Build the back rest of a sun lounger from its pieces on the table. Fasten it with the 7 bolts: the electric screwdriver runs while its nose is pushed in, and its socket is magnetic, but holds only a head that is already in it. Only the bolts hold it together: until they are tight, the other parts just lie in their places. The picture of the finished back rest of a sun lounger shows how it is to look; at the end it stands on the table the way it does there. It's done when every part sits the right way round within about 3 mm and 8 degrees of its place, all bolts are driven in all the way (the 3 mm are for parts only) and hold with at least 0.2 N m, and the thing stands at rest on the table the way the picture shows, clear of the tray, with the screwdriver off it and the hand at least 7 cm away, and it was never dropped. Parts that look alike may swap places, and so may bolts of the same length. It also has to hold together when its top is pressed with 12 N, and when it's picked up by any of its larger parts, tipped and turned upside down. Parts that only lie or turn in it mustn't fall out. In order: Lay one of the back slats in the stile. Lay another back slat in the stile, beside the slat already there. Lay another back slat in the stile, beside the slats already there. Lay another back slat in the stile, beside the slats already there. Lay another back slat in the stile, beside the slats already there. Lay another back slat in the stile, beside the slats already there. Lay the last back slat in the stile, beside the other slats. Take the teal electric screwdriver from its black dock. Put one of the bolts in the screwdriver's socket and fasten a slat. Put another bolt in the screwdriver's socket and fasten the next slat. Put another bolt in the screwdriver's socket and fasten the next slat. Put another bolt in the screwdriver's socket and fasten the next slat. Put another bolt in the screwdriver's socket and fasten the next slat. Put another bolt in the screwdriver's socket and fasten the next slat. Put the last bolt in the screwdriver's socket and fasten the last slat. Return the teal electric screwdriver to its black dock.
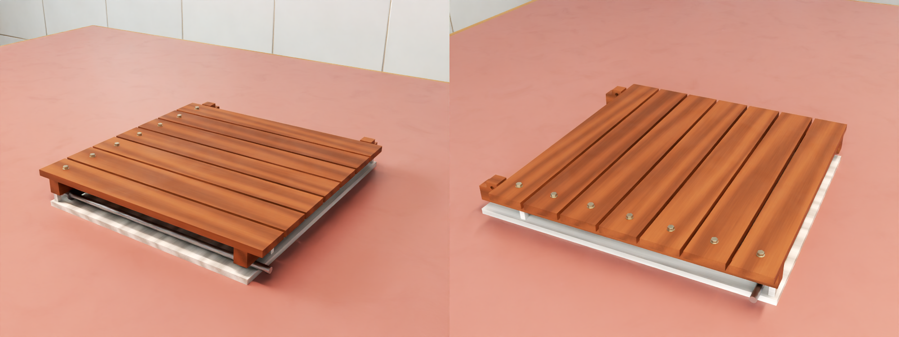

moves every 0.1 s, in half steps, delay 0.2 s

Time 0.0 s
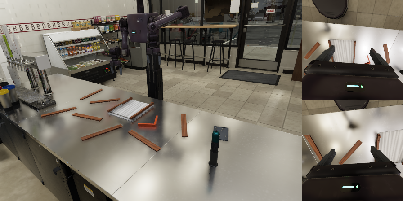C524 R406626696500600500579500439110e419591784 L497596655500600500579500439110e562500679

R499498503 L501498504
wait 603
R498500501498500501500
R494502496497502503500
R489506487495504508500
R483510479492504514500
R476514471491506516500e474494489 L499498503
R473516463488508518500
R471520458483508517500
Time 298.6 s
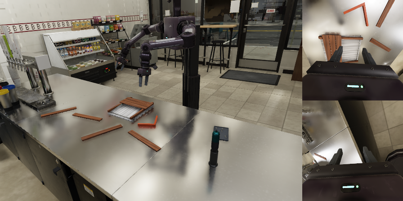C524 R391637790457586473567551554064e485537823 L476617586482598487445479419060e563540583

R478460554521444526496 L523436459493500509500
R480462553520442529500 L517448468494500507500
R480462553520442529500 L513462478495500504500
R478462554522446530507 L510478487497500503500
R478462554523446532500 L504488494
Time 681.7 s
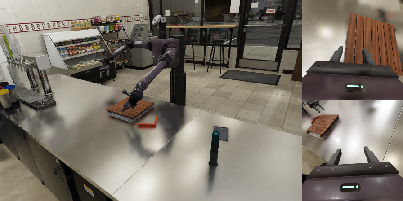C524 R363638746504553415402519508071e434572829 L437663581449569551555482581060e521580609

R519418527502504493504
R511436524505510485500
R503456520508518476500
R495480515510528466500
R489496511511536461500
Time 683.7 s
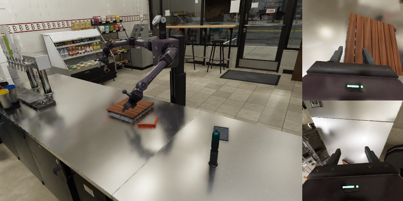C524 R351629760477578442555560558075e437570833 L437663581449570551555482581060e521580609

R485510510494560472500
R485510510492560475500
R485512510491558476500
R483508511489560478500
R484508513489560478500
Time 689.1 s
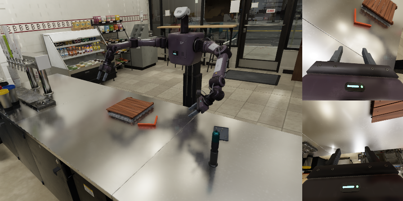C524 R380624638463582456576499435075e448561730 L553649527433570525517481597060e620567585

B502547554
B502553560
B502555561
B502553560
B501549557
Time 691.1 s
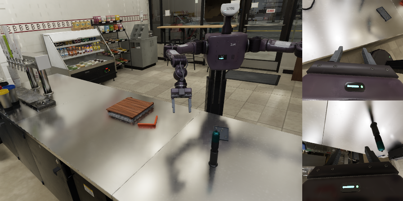C524 R551622469501582443600500503075e537561584 L755650501432569474448481583060e763567590

B508513518
hold
hold
hold
hold
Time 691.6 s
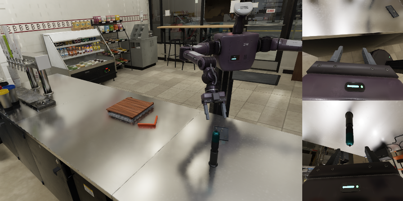C524 R570622459505582443600500509075e548561573 L771650505434569469443481580060e774567594

hold
hold
hold
hold
hold
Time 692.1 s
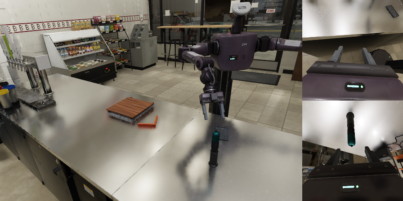C524 R570623459505582443600500509075e549561572 L771650505434569470443481580060e773568593

hold
hold
hold
hold
hold
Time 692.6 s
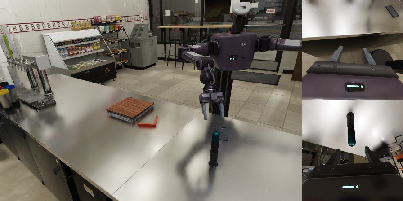C524 R570622459505582443600500509075e549561572 L770650505434569469443481580060e773568593

hold
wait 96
R499502503
R499510498
R498520494
R498534488
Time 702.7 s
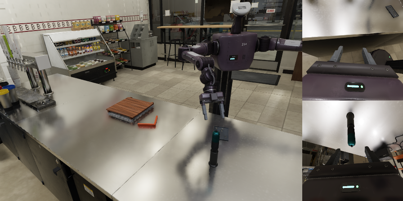C524 R570624459505582443600500509075e549562572 L770650505434569469443481580060e773568593

R497548482500500500497
R498560477
R498562473500500500490
R499558470
R502550471500500500495
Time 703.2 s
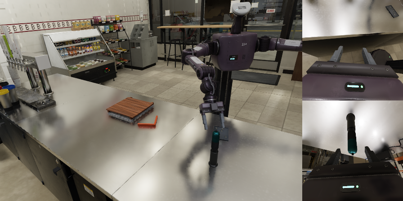C524 R569639452505582443600500509065e557568566 L770650505434569469443481580060e773568593

R501542476
R502534482
R501524487
R500514494
R502504499498502501500e541512490
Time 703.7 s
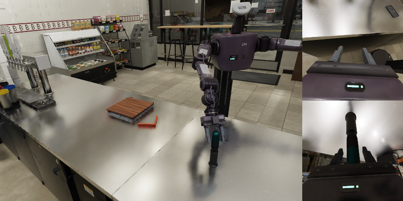C524 R570650445506583444600500510060e576575558 L771650505434569469443481580060e773567593

R500502506498502501503
R495500510
hold
hold
R502498510500500500460
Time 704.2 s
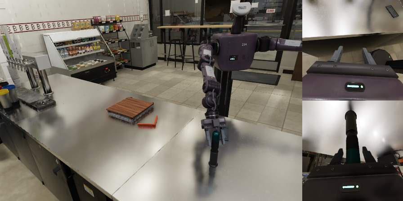C524 R570651444505582443600500509063e580576557 L770650505434569469443481580060e773567593

R500498511500500500460
R500498511500500500460
R499498509500500500460
R499498509499500498460
R498498511498500501490
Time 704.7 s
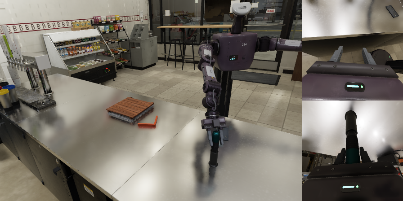C524 R570651443505582443600500509037e582577556 L771650505434569469443481580060e773568593

R498498511498500501490
R497498510500500500490
hold
hold
hold
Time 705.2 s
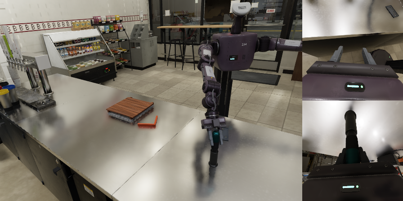C524 R570651443505582443600500509037e581577557 L771650505434569469443481580060e773568593

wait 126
R497494510 L500498506504498499497
R497486510 L510502513511492496500
R498470511 L523504526522482491487
R498448511 L537508539535470484500e499484496
R501432513e475462503 L551514553543458479479e496490495
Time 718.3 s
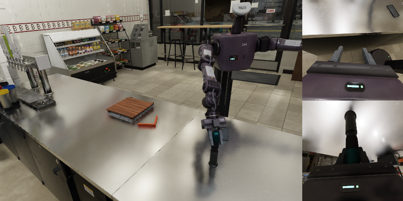C524 R570649443504582443600501509037e577575557 L774651507439574472437476573054e774565594

R502424512 L564518565551444472500e496498495
R504420509 L573520573554436468487
R504426509 L576520576549432466500
R509430512 L572516571541434463490
R522438524500496500500 L565514563531440464500
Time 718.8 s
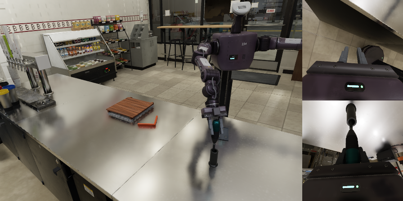C524 R570631445505582443600500509037e569564560 L790656522469594485407473524020e776562597

R536450538502494499500 L551510549523452470500
R553466548502492499500 L533504536514466480500
R570478554502490499500e467488521 L517502521508482486500
R581486561502488499500
R585488564502488499500 L499498503501498497503
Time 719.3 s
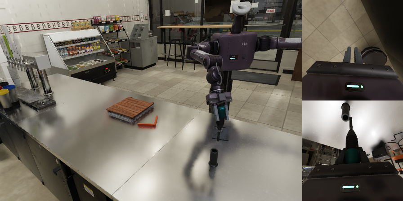C524 R580619452507583444599501514037e558558566 L804659535498600499403498476010e777562600

R583490564500486500500e488496509 L499498503500498500503
R582488563500486500500 L499498503498500501503
R582486563501488497500 L499496503500502500503
R584484562501488497500 L498496501500500500496
R582490563502486499500e510492494 L497498503
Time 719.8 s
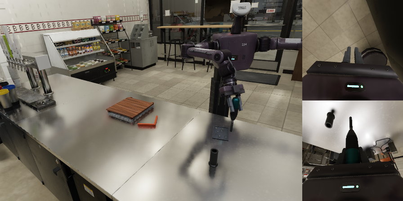C524 R604616469514583446597501526037e553557570 L805659535500600500403500474013e777563600

R584488562500486500500
R580488563500488500500 L497498503500500500505
R580486563500488500500 L497498503
R581488565500488500500
R583486564499488498500e528488483
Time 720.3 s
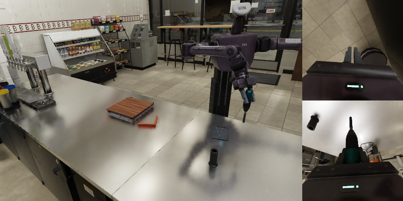C524 R627613485520583448593500537037e555555568 L805659535500600500403500474007e777563599

R580488563499486498500
R581488561499486498500
R581490561500488500500
R578488558500488500500e548488479
R568488553499490498500
